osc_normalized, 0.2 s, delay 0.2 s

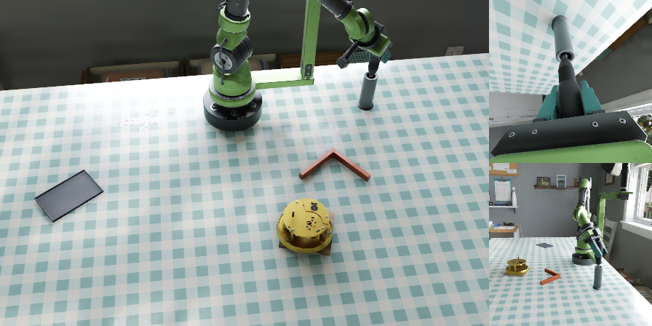R 14 397 946, -41 46 -79, -76 -65 3, 39. Camera 1229 -98 1974, -64 7 -76, 11 99 0

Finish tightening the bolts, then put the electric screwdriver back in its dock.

[0.003, 0.000, -0.002, 0.000, 0.000, 0.000, 0.38]
